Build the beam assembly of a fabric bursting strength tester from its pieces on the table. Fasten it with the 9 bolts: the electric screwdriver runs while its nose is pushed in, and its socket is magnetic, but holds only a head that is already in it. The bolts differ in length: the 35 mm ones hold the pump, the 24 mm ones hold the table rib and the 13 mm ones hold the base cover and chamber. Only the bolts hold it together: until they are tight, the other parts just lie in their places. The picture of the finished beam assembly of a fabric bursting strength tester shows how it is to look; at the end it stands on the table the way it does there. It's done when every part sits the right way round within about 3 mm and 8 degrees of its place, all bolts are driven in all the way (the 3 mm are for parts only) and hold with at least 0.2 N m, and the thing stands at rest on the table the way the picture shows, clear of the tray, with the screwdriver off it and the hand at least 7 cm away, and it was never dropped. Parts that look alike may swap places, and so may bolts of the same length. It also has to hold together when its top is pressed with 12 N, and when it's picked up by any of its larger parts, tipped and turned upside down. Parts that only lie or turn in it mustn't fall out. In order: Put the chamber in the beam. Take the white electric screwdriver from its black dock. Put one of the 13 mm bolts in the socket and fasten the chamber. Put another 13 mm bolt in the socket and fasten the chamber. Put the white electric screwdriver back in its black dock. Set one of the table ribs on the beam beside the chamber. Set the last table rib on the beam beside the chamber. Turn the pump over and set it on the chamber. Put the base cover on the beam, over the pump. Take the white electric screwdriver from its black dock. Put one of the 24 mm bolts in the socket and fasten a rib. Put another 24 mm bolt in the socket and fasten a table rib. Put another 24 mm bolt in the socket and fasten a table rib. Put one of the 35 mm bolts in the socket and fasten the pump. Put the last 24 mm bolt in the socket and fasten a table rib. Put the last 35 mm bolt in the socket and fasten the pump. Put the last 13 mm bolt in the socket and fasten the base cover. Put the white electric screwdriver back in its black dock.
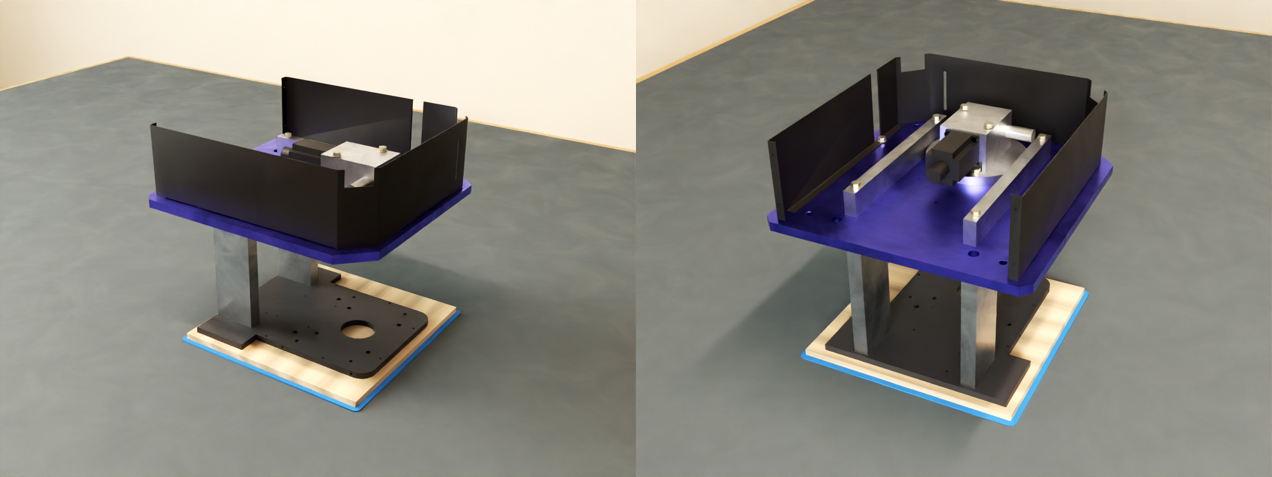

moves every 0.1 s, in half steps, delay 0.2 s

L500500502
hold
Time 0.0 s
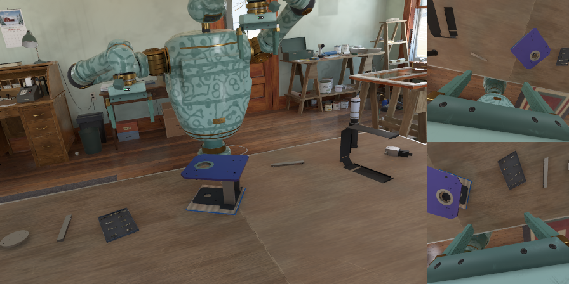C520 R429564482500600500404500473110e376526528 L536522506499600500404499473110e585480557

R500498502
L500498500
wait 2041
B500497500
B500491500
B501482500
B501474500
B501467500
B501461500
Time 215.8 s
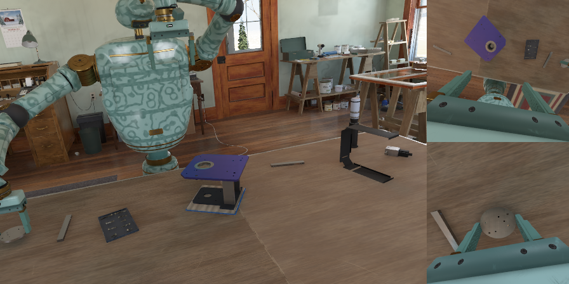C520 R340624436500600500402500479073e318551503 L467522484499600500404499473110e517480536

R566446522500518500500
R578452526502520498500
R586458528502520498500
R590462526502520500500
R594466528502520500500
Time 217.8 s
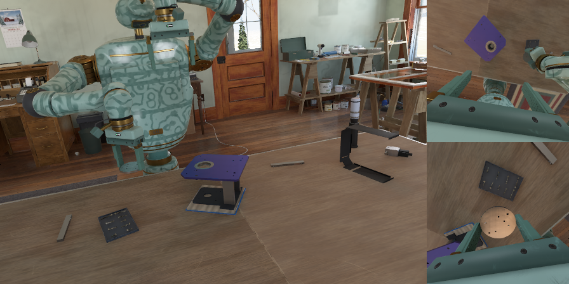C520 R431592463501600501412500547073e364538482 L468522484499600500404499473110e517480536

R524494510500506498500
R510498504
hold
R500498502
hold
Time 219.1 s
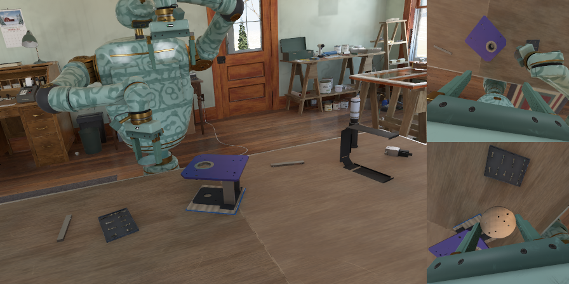C520 R443590466501600500415501553073e373536483 L470522485500600501404500473110e520480537

B500547500
B500551500
B500550500
B500548501
B500541501
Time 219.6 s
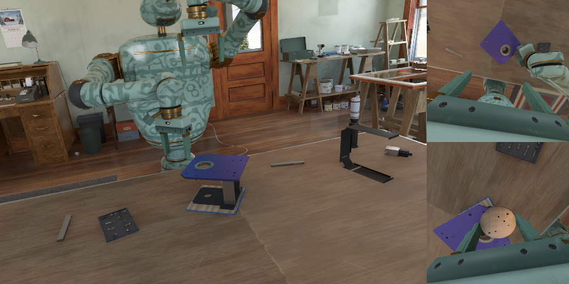C520 R471590474501600500415501553073e397536489 L498522493499600500404499473110e545480544

B500532500
B500520500
hold
hold
hold
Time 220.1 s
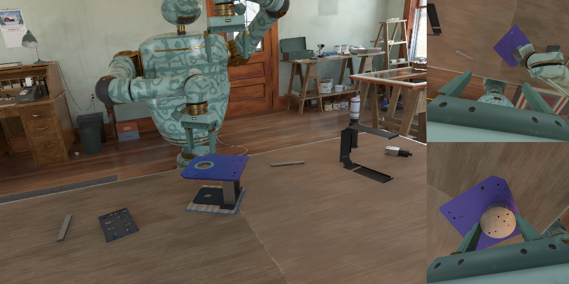C520 R482590477501600500415501552073e411536493 L510522496499600500404499473110e559480548

hold
hold
hold
hold
hold
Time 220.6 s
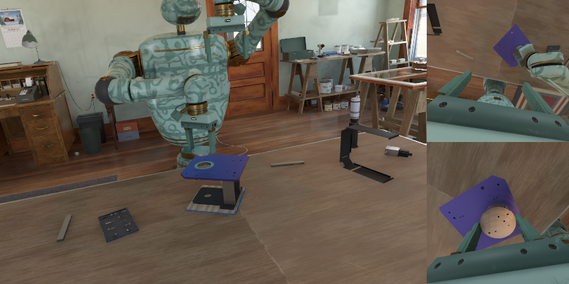C520 R482590477501600500415501552073e411536493 L510522496499600500404499473110e559480548

hold
hold
hold
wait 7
R502502502
R502508502
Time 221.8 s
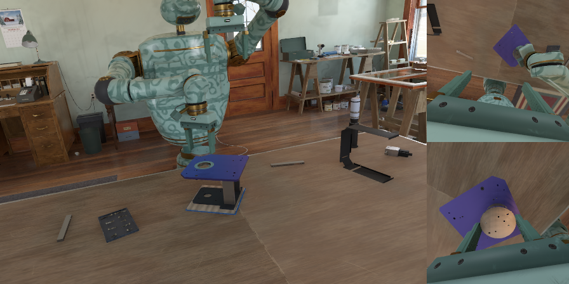C520 R482590477501600500415501552073e411536493 L509522496499600500404499473110e559480548

R502514502
R502520502
R502524500
R500522500
R500516500
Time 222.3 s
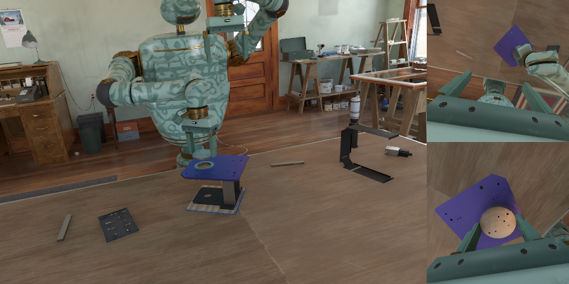C520 R483596477501600500415501552073e412539494 L509522496499600500404499473110e559480548

R500510500
hold
hold
hold
hold
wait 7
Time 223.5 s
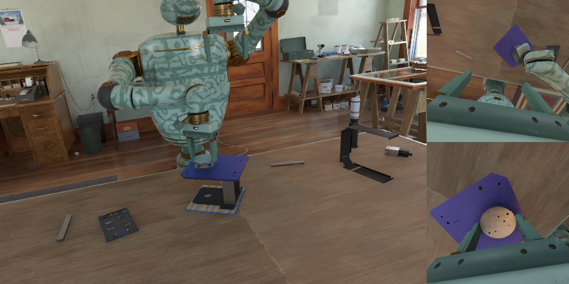C520 R483598477501600500415501552073e412541494 L509522496499600500404499473110e559480548

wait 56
R500500502498500500500
R498504502494500504500
R496508500490500506500
R498506500490500506500
R498504500494500504500
R498504500
R500504502
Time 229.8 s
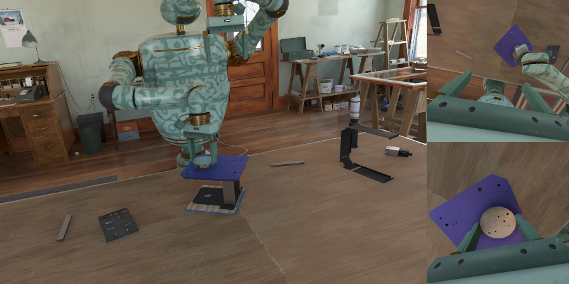C520 R482600477497600493415501552073e413541494 L509522496499600500404499473110e559480548

hold
R502500502
R502500502
R500500504
R500500506
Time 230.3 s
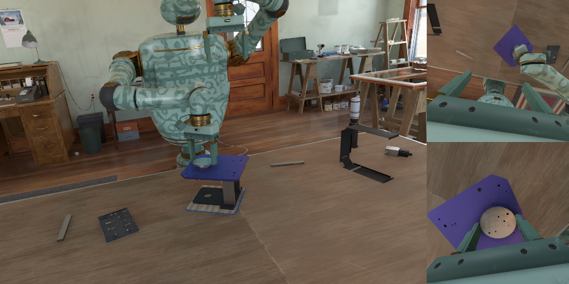C520 R482600477497600493415501552073e414541494 L509522496499600500404499473110e559480548

hold
R502498504502500498500
R500500504506500496500
R500500502506500496500
R500500502506500496500
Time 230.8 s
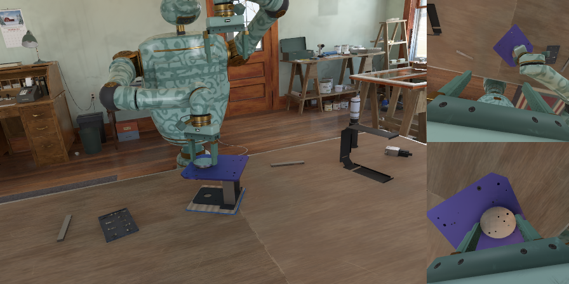C520 R482601478498600494415501552073e413542494 L509522496499600500404499473110e559480548

R500500502506500496500
R500500500506500498500
R498502500
R498502500
R498502500
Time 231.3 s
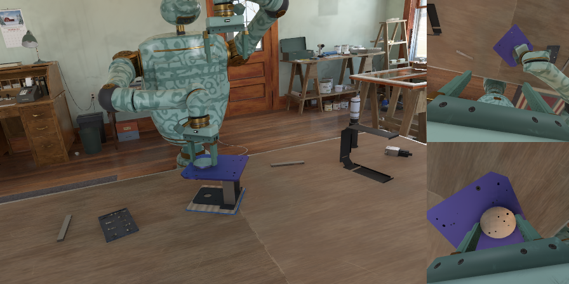C520 R482601478500600500415501552073e412543495 L509522496499600500404499473110e559480548

R498502500
R498502500
hold
R498500500
hold
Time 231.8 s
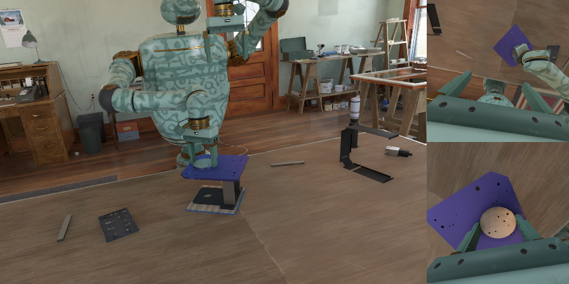C520 R482602477501600499415501552073e412543495 L509522496499600500404499473110e559480548

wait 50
R498500500500500500514
R498500500500500500510
R500500500
hold
hold
hold
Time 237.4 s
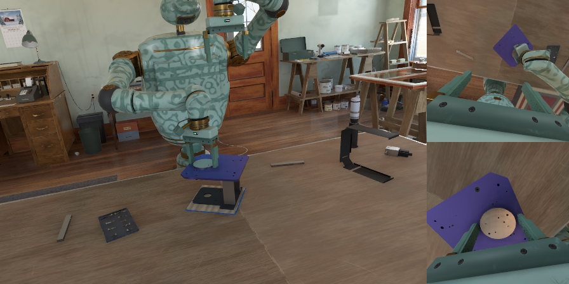C520 R482602477501600500415501552083e412544495 L509522496499600500404499473110e559480548

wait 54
R500496502
R500492502
R500488502
R500488502
R498490502
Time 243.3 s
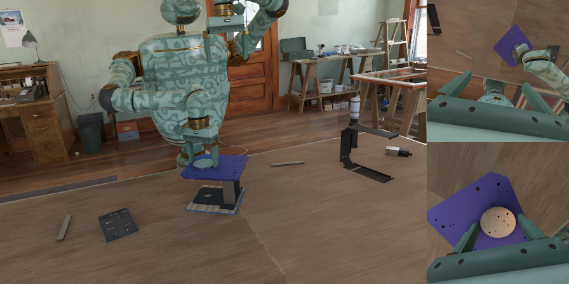C520 R482601477501600499415501552083e412543495 L509522496499600500404499473110e559480548

R498494500
R500498500
hold
R500498502500500500460
R500498502500500500460
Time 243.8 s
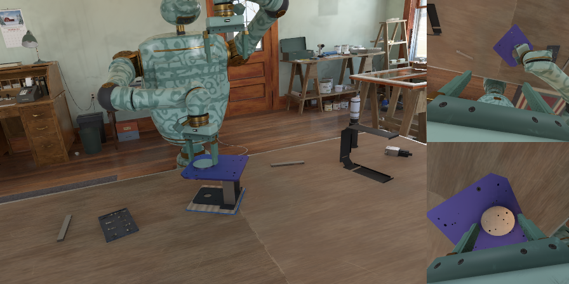C520 R482600477501600499415501552083e412542494 L509522496499600500404499473110e559480548

R500500502500500500460
R500500500500500500460
R500500500500500500460
R500498502500500500488
hold
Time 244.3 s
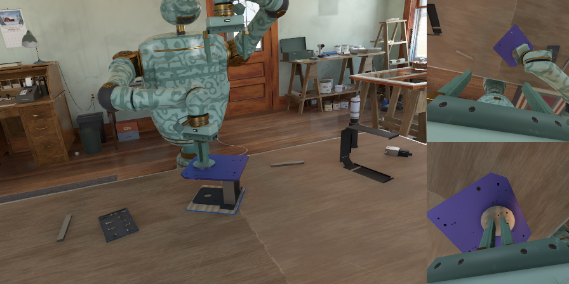C520 R482600478500600500415501552000e412542494 L509522496499600500404499473110e559480548

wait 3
R500500500
R498504500
R498506502
R500506502
R500504500
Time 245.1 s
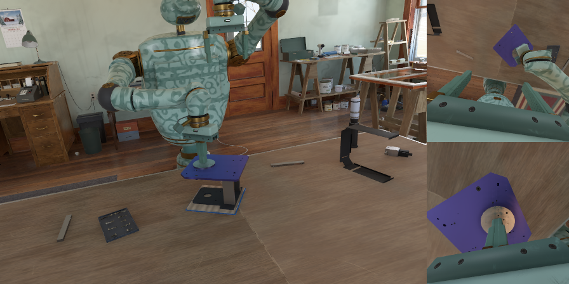C520 R482601478500600500415501552000e412542495 L509522496499600500404499473110e559480548

R500504500
R500504500
R500506500
hold
R500502502
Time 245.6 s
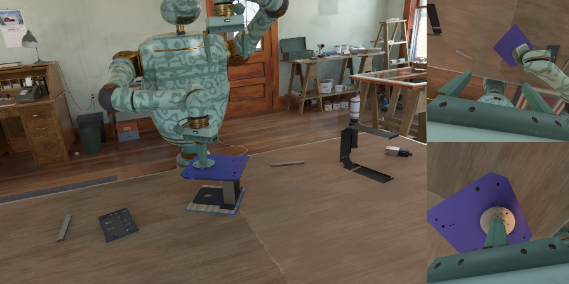C520 R482601477501600500415501552000e412543495 L509522496499600500404499473110e559480548

R500500502
R500496502
R500492502
R500494500
hold
hold
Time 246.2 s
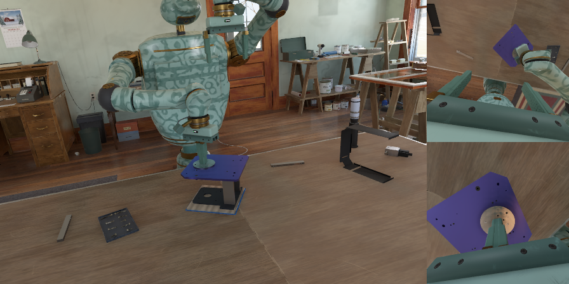C520 R482600478500600500415501552000e412542494 L509522496499600500404499473110e559480548

hold
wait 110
R500496502 L504500504500502500500
R500492502 L514502508500508500500
R500488500 L530506516500516500500
R500480500 L550510526500526500500
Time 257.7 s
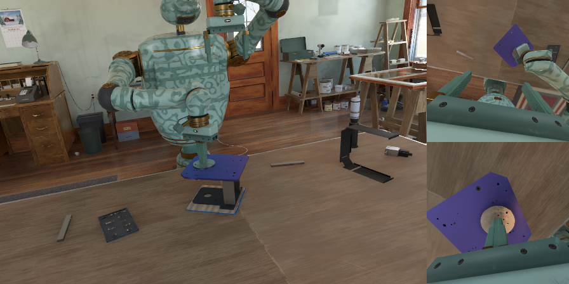C520 R482600478500600500415501552000e412542494 L511523497499600500403499477110e560481548

R498472502 L568516534500534500495
R494464504500496500500 L578520540500542500500
R486458504500492500500 L586524544500546500493
R478454508500490500500 L588524546502548498500
R464454510500488500500e464480496 L590524548502548498494
